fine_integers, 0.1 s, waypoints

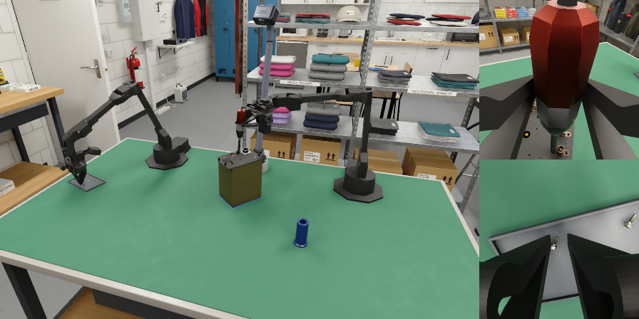R 402 -708 786, -2 1 -100, -47 -88 1, 14. L 241 -16 1079, 82 -51 -27, -52 -86 4, 33. Camera 1341 318 1507, -85 -26 -45, -29 96 0
40202,-70757,78636,-30461,7676,386,1400,24119,-1608,107867,21781,-5713,16369,3271

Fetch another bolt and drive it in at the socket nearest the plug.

40234,-70766,78683,-30498,7682,245,1393,24181,-1623,107966,21880,-5705,16302,2286
